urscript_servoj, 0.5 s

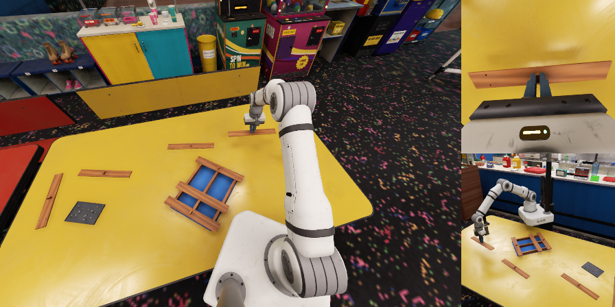R joints -27 56 74 0 50 0, 645 304 98, 0 0 -100, -46 89 0, 7. Torso joints 525. Base. Head 22 55. Camera -10 178 785, 53 22 -82, 38 -92 0
servoj([-0.4788, 0.9706, 1.2974, -0.0016, 0.8737, -0.0047])
rq_move(240)
set_torso([0.525])
set_base([0.000, 0.000, 0.0000])
set_head([0.3909, 0.9588])

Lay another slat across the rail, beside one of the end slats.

servoj([-0.5930, 0.7981, 1.6249, -0.0047, 0.7230, -0.3954])
rq_move(255)
set_head([0.3898, 0.9583])
